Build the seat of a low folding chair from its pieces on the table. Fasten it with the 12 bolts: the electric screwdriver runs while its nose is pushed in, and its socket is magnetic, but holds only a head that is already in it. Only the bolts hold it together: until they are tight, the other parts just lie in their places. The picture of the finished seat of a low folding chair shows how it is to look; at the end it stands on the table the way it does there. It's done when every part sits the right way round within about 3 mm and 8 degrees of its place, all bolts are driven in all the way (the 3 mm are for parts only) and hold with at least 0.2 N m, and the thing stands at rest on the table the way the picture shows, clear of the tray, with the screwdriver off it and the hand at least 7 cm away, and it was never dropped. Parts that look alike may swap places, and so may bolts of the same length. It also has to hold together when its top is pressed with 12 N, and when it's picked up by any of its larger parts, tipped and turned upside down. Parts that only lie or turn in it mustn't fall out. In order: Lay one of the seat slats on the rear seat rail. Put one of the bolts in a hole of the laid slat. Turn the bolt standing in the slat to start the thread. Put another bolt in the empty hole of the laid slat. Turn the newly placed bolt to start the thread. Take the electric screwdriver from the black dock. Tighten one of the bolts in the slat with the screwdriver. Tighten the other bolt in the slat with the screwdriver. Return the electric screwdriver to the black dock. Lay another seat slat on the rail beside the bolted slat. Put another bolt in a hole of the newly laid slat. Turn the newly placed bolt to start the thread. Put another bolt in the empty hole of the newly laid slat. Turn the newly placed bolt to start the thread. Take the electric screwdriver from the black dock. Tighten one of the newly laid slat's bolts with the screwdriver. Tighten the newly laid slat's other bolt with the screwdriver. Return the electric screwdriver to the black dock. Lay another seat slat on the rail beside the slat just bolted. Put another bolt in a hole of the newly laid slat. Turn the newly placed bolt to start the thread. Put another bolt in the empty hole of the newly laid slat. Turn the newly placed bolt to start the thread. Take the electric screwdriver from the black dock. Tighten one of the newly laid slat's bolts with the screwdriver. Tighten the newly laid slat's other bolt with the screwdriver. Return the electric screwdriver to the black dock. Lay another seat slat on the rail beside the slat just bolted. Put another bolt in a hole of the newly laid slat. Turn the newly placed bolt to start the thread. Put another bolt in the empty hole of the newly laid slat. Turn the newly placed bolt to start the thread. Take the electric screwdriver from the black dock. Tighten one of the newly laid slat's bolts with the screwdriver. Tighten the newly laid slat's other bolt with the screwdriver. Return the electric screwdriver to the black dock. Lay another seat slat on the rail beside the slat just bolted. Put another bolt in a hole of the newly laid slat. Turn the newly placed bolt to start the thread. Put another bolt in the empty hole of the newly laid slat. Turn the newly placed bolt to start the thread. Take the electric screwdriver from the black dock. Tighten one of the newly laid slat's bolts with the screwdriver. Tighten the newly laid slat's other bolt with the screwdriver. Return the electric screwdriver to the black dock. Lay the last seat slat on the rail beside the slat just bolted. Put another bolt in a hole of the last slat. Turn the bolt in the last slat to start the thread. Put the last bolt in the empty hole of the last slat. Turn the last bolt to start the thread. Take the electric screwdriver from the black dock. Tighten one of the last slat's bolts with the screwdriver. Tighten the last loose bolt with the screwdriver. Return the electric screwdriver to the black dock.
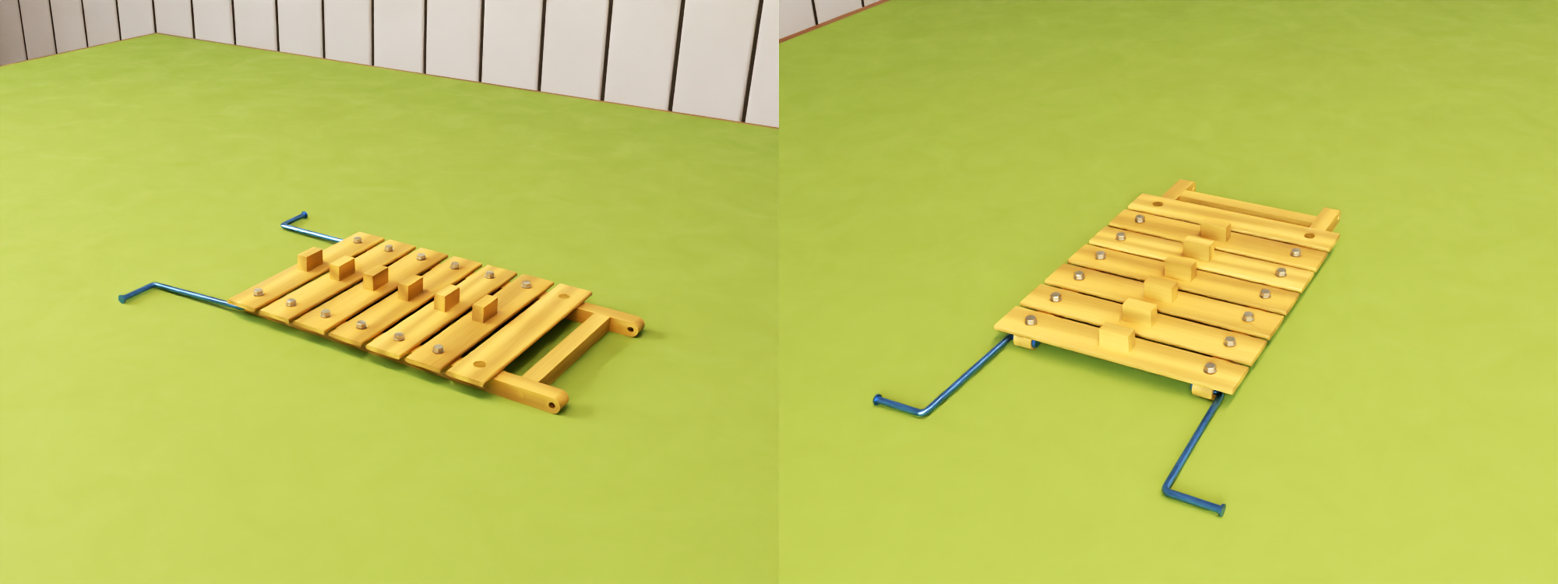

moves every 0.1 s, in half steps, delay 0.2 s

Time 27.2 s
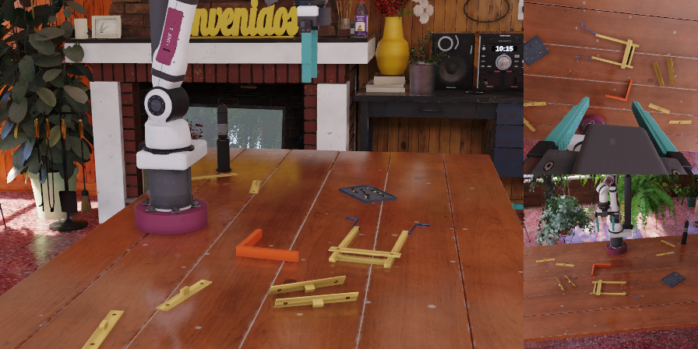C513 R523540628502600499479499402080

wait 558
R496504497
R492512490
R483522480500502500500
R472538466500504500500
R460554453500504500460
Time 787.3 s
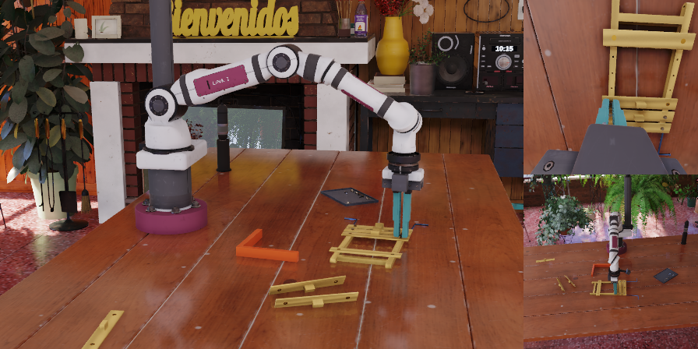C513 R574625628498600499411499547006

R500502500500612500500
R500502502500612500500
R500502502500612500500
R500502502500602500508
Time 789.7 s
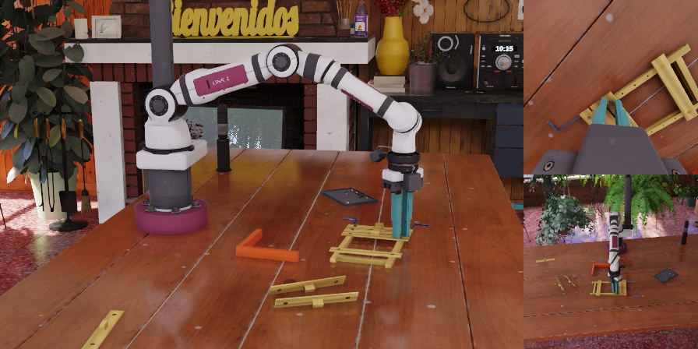C513 R573625627501600498418500443014

R500500500500388500500
R500500500500390500500
R500500500500388500500
R500500500500398498494
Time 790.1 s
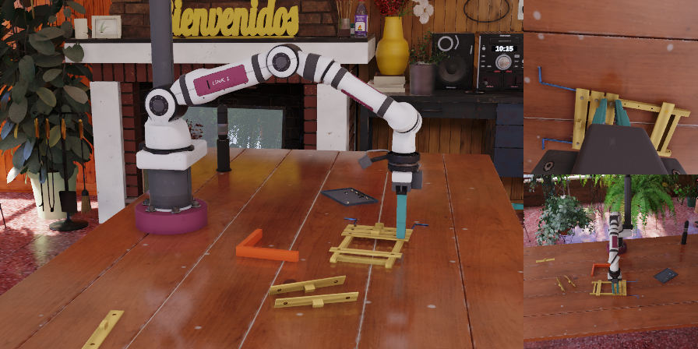C513 R573625626502600500495500400014

R500500500500440498500
R500500500500480500500
R500500500498496500497
R500500500498500500500
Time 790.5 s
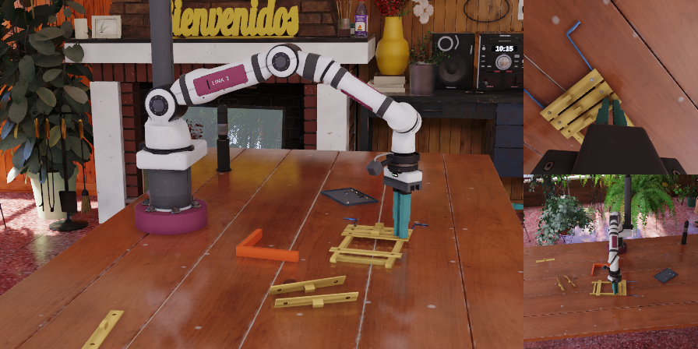C513 R573625625503600501551500414007

hold
R500500500502512500500
R500500500502550500500
R500502500500590500500
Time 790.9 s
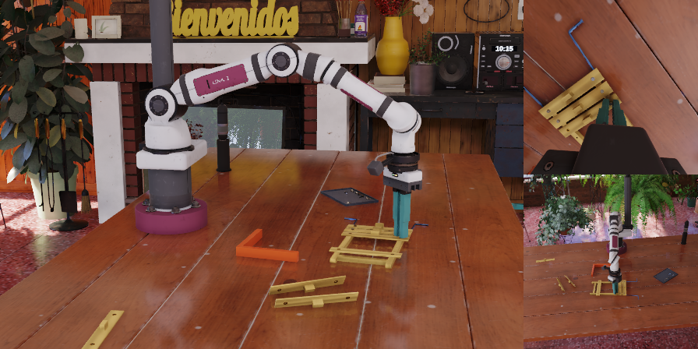C513 R573625625503600501550499414006

R500502500500608500500
R500502500500612502500
R500502500500610502500
R500502500500610500500
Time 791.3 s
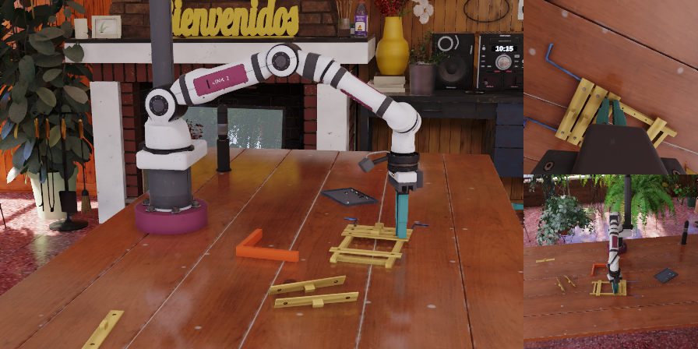C513 R573625626503600500498500400006

R500502500500612500500
R500502500502612500500
R500502500502610500500
R500502500500610500500
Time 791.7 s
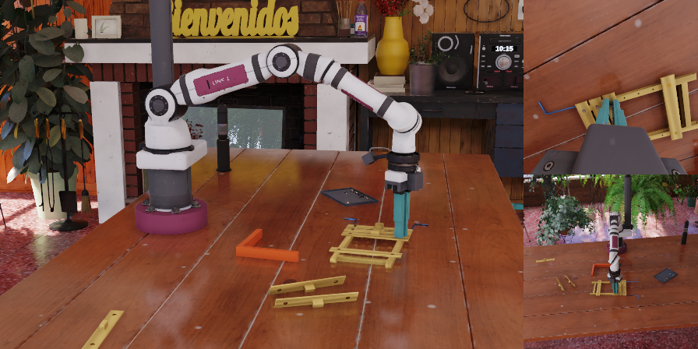C513 R573625627501600498425499433006

R500502500500610500500
R500502500500612500500
R500502500500612500500
R500502500500610500500
